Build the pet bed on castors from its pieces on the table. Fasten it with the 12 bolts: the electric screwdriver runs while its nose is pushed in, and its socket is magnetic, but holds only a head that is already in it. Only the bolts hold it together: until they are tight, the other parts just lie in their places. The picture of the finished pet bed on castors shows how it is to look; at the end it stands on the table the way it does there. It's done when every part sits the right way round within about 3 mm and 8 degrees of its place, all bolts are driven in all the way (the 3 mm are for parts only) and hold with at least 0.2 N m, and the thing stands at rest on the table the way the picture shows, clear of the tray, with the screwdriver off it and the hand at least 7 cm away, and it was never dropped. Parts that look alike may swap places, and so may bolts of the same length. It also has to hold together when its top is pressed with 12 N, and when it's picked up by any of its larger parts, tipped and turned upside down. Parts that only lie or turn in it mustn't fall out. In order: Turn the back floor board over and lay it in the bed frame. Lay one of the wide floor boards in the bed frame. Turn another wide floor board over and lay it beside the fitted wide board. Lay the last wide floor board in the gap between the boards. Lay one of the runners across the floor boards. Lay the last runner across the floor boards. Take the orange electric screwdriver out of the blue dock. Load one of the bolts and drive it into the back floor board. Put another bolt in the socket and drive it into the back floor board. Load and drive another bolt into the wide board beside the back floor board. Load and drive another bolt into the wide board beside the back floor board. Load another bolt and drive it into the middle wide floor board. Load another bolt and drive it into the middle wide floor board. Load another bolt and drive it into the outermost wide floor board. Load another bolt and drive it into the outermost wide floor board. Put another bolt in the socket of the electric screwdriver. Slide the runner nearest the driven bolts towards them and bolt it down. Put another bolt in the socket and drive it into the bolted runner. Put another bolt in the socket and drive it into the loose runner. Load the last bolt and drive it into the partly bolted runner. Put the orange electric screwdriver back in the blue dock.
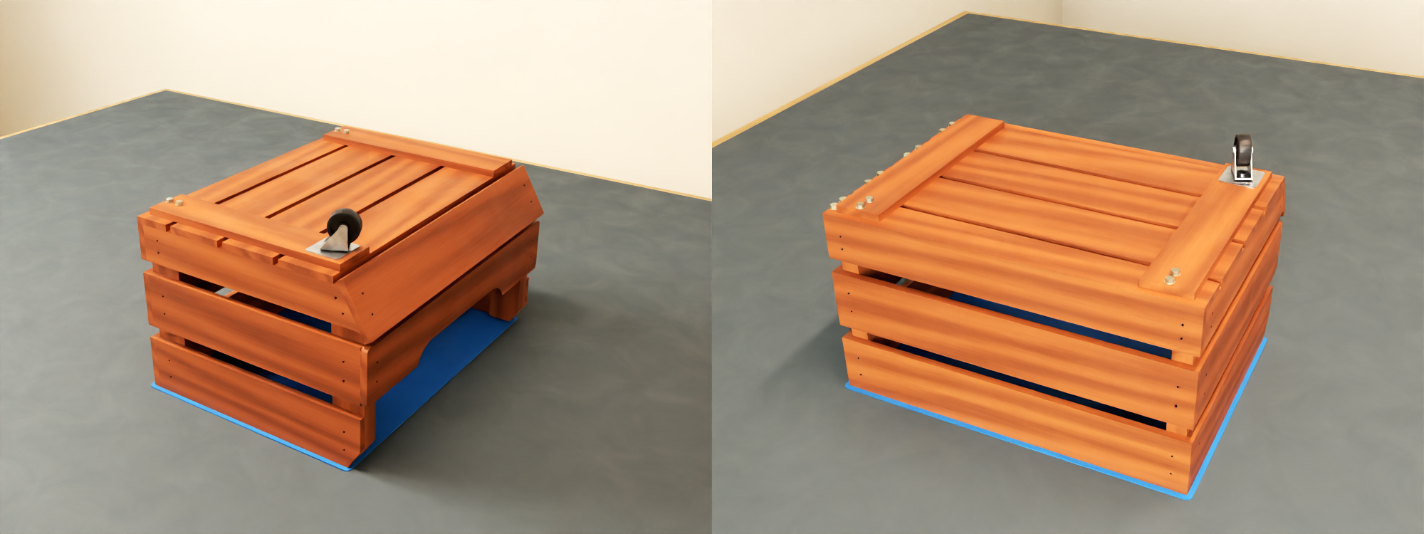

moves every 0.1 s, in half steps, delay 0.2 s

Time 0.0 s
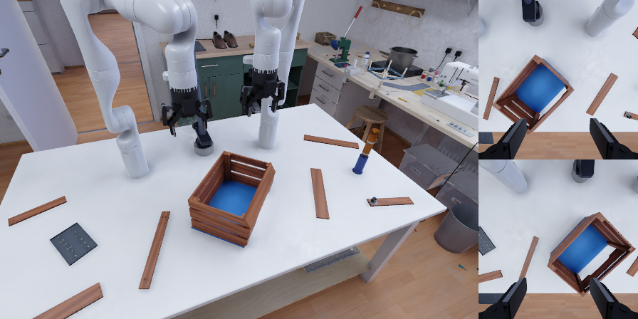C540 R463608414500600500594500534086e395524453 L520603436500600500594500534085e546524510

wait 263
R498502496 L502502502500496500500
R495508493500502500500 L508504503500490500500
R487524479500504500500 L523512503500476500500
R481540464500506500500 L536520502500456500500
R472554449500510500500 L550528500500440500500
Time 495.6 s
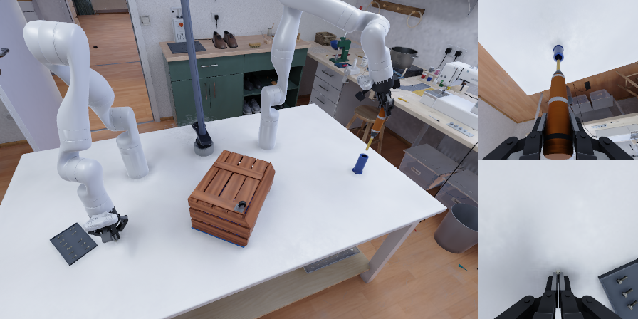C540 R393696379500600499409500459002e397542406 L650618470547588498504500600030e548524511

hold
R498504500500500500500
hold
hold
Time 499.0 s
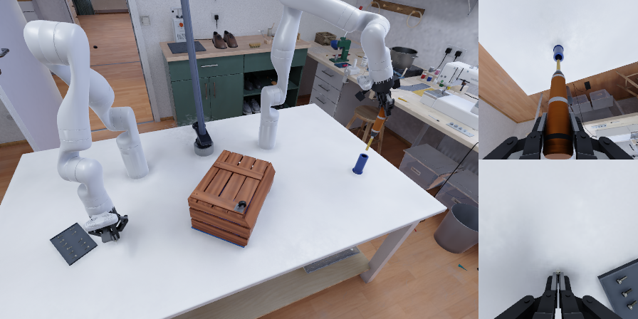C540 R393696379500600499409500459002e396542406 L650618470547588498504500600030e548524511

R526466501506480481500
R543460503508468471500
R547460506508464465500
R545464508505464463500
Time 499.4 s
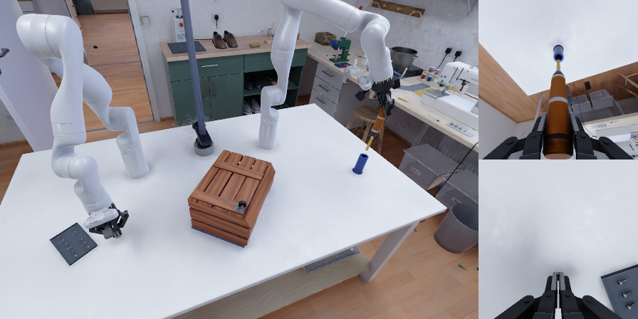C540 R398690379511599503416511447002e388539410 L650618470547588498504500600030e548524511

R543468509503466461500
R546470510503466461500
R546468510501466460500e408524491
R548468514497466456500
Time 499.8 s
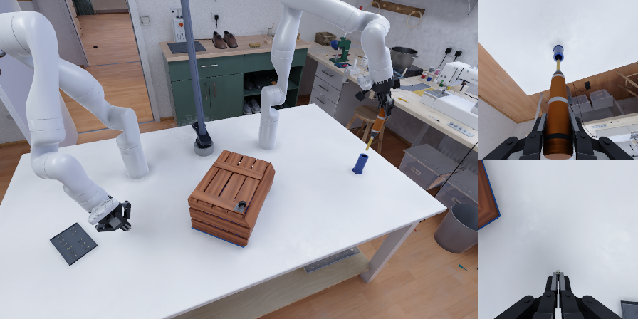C540 R408683381534593511438531428002e371540411 L650618470547588498504500600030e548524511

R548464514494468454500
R550464516494468452500
R552462516490468451500
R557462517487468447500
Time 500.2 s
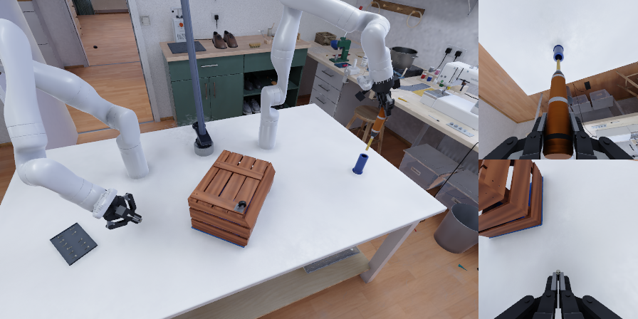C540 R418675384557580519469542415002e354546409 L650618470547588498504500600030e548524511

R556460515485468445500
R556460515481470442500
R558458513478474440500
R558456513476478438500
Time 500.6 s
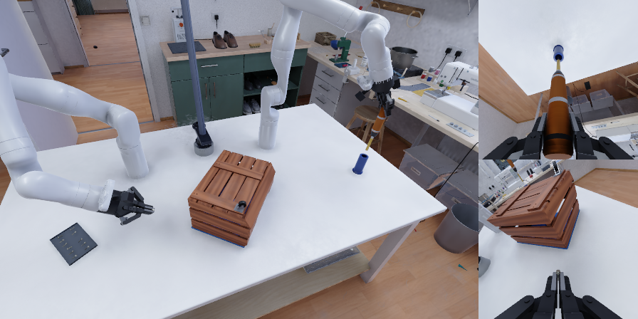C540 R430667388578557527507536407002e335561404 L650618470547588498504500600030e548524511

R560454513474480437500
R560454515474484437500
R544466513480490454500
R523480509489496473500
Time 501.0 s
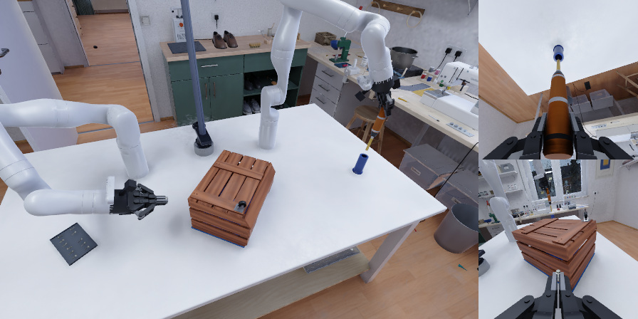C540 R443657390591524533532508406002e319588397 L650618470547588498504500600030e548524511

R508490503
hold
R500500500
hold
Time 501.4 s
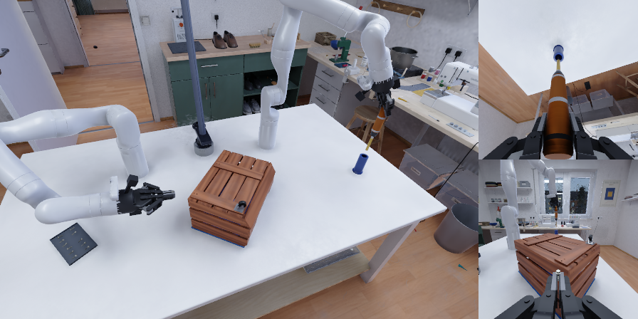C540 R446654391593515533534500406002e316596396 L650618470547588498504500600030e548524511

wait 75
L494498497
L483496492500502500500
L455492481500508502500
L430488470500510502500
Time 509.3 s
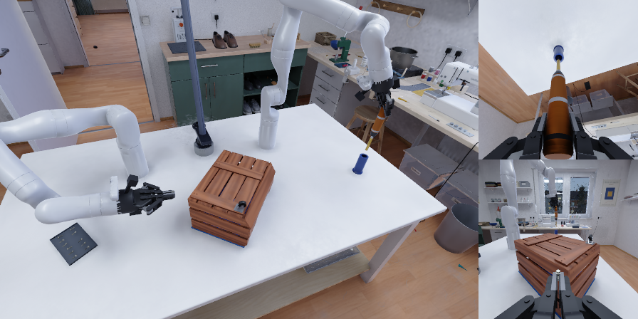C540 R446655391593515533534500406002e316596396 L648618469547588498505500600030e548523512

L409484463502514502500
L401480462502514504500
L397482462500516504500
L398486458500516504500
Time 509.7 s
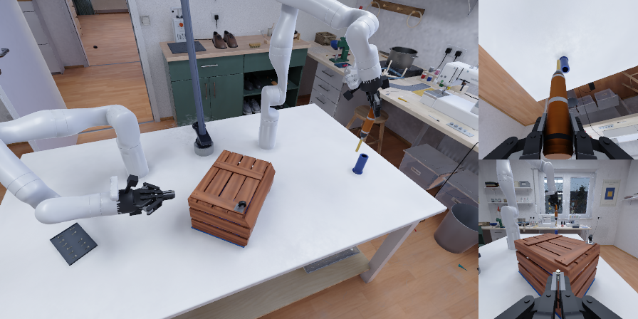C540 R446655391593515534534500406002e316596396 L630614463545589494514499599030e544523524

L400488456500516504500
L400486454502516504500
L398486456500516504500
L396486456500516504500
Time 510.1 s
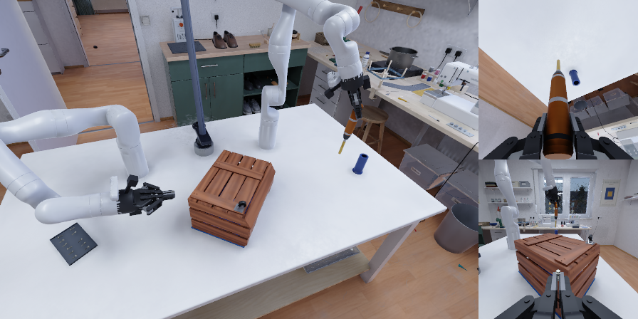C540 R446655391593515534534500406002e316596396 L609612454542590489526499597030e544523533

L394484459500516502500
L394482457500516502500
L396482456500516502500
L398484456500516502500
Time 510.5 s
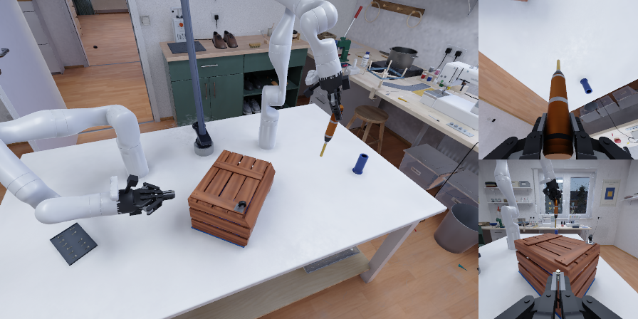C540 R446655391593515534534500406002e316596396 L586608445540590484537500593030e545524534

L396488460500516502500
L399488462500516502500
L398490458500518502500
L399492452500518502500
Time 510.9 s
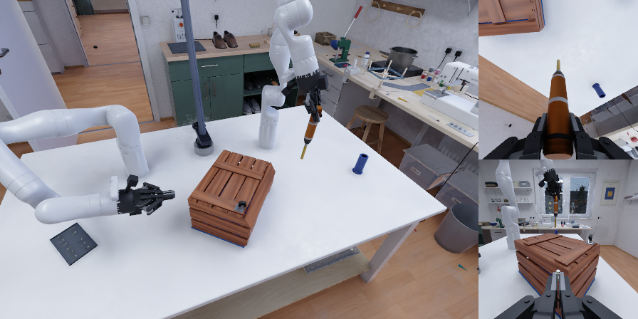C540 R446655391593515534534500406002e316596396 L564606436537591480548500588030e546523529

L399490452500516500500
L398486454498516500500
L396488458498516500500
L394492461498516500500
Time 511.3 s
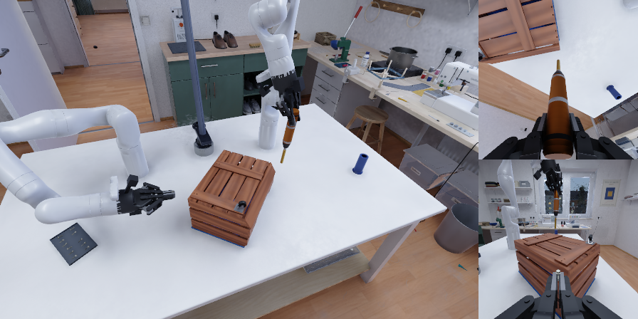C540 R446655391593515534534500406002e316596396 L545604428534591476557500582030e544523522

L394492461500516500500
L394490457498516500500
L396492456498516500500
L396492456498516498500e453514443
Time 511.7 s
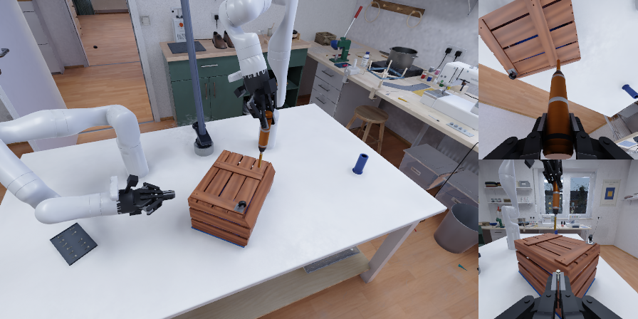C540 R446655391593515534534500406002e316596396 L522602419531591472566500575030e540524510

L400490456498516498500
L402490456498516498500
L402490460498516498500
L403488462498518498500
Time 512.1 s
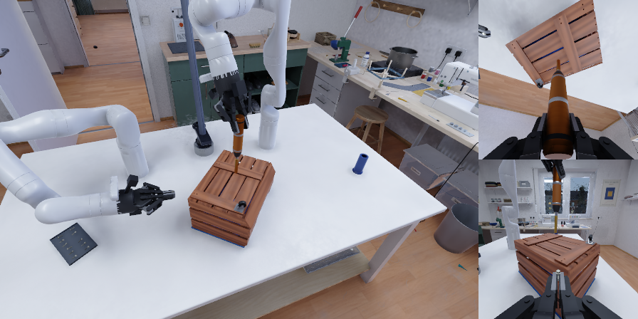C540 R446655391593515534534500406002e316596396 L497600409528590467576501565030e527528494

L403486462496516499500
L401488462496516499500
L397488462498516498500
L400486460498514498500
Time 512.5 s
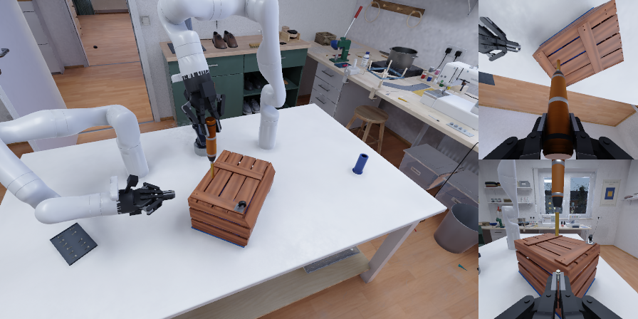C540 R446655391593515534534500406002e316596396 L476597401525589462583500556030e514535483

L407494461496512499500
L415506466496512499500
L434510474
L454510484
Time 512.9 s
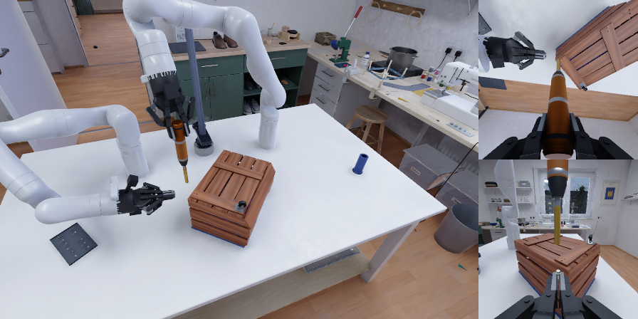C540 R446655391593515534534500406002e316596396 L456597393523588459588499547030e497548472

L472506489
L487504494
hold
hold
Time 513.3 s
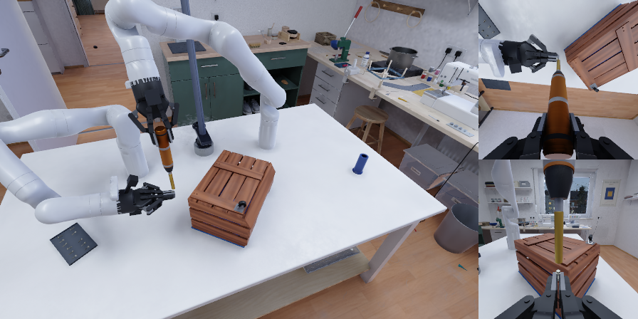C540 R446655391593515533534500406002e316596396 L449599390523588458588500547030e489555469

L500498502
hold
hold
hold
hold
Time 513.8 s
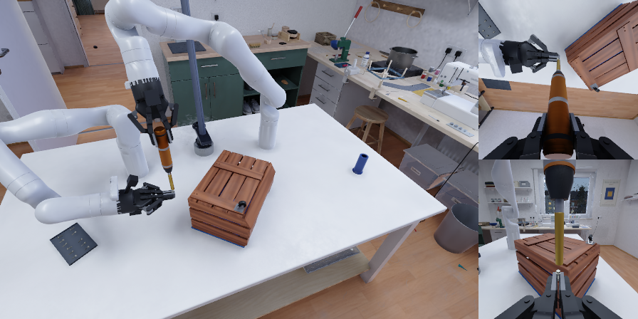C540 R446655391593515533534500406002e316596396 L449599391522588458588500547030e490555469

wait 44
L500500500
L500502502
L500506502
L502506504
L502508502
L500506502
